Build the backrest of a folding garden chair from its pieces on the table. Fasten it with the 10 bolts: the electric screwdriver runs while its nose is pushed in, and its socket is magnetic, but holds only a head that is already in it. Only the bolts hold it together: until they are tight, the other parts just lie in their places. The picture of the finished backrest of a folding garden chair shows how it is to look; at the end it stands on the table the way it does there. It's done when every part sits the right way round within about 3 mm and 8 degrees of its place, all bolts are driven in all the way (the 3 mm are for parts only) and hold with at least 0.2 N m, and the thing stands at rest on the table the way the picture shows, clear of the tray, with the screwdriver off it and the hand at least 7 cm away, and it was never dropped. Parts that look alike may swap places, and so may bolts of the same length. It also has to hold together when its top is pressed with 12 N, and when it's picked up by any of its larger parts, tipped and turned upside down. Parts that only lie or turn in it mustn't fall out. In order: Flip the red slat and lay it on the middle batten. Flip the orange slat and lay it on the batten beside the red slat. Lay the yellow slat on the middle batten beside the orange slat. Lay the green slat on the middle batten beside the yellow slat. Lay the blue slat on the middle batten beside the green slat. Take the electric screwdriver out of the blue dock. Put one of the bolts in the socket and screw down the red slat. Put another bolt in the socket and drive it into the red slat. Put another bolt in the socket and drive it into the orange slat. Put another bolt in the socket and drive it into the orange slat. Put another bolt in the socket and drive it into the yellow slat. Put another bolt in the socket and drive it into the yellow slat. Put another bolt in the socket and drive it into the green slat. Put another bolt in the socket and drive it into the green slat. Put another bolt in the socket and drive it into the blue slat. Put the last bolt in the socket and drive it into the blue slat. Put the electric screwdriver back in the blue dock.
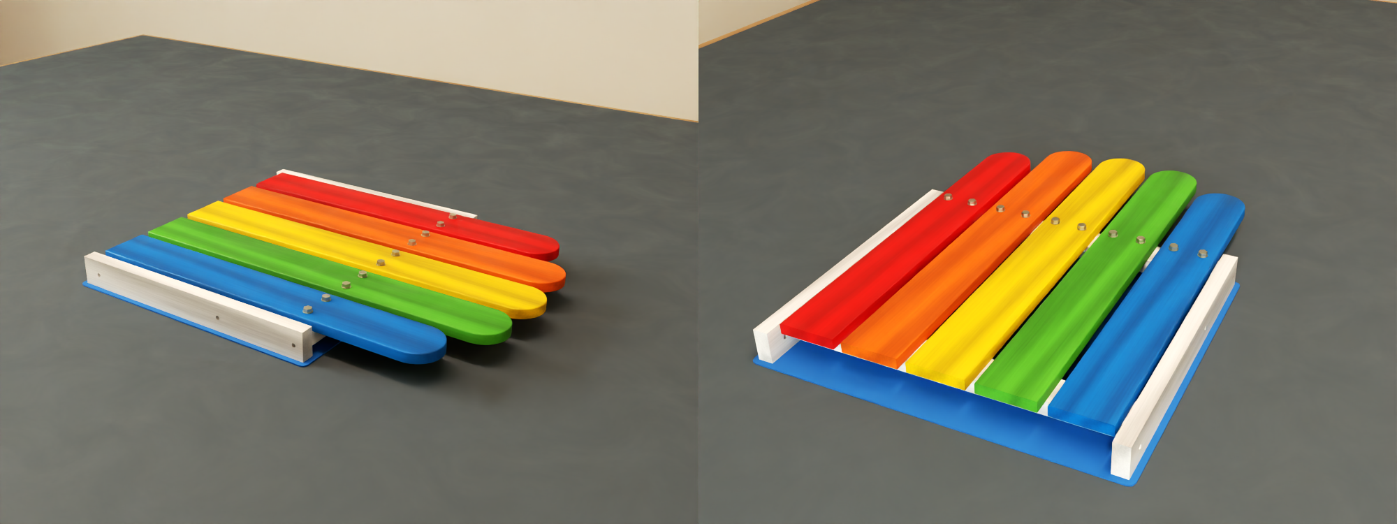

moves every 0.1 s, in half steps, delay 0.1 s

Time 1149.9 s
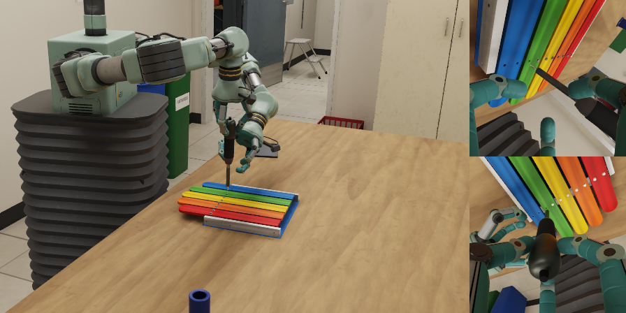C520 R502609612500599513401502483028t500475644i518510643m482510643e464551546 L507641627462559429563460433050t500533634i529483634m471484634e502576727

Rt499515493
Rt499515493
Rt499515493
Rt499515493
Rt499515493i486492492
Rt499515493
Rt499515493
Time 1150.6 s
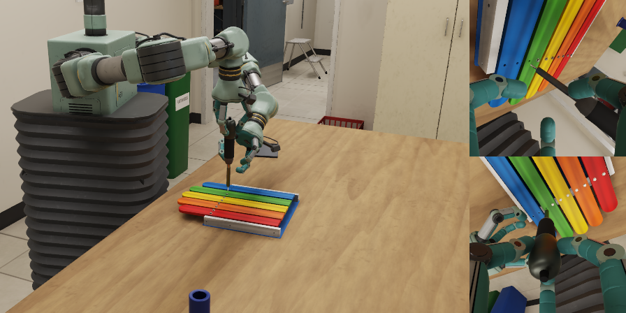C520 R502609612500599513401502483028t500475644i518510643m482510643e464551546 L507641627462559429563460433050t500533634i529483634m471484634e502576727

Rt499516493
Rt499516493
Rt499515493
R499496502t499515493
R500498503t499515493
R503502502t499516493
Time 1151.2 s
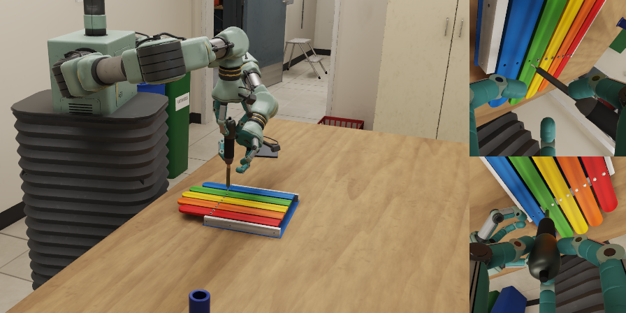C520 R502609612500599513401502483028t500475644i518510643m482510643e464551546 L507641627462559429563460433050t500533634i529483634m471484634e502576727

R505504503t499516493
Rt499515493
R500500503t499515493i487491493
Rt499515493
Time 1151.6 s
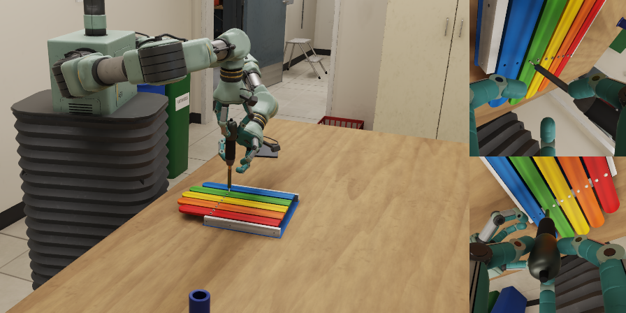C520 R503610613500599513401502483028t500475644i518510643m482510643e465551546 L507641627462559429563460433050t500533634i529483634m471484634e502576727

Rt499516493
Rt499516493
Rt499516493
Rt499516493
Rt499516493
Rt499516493
Rt499516493
Rt499516493
Rt499516493
Rt499516493
Rt499516493i487492493
Rt499516493
Rt499516493
Rt499516493
Rt499516493
Rt499516493
Rt499516493
Rt499516493
Rt499516493
Rt499516493
Rt499516493
Rt499516493
Rt499516493
Rt499516493
Rt499516493
Rt499516493
Rt499516493
Rt499516493
Rt499516493
Rt499516493
R497498500t499516493
R497500498t499516493
